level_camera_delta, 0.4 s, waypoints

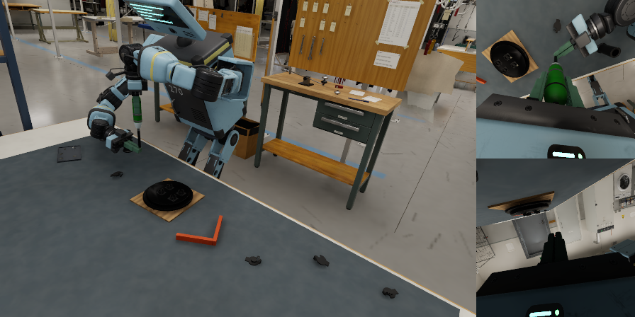R -369 596 1131, 90 21 -38, 39 -1 92, 2. L -360 413 1125, 1 100 1, -28 -1 96, 33. Base. Camera 1466, 4 47 88, 100 -10 0

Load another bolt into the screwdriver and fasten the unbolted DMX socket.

R500499500500500500498 L502500501500539501467
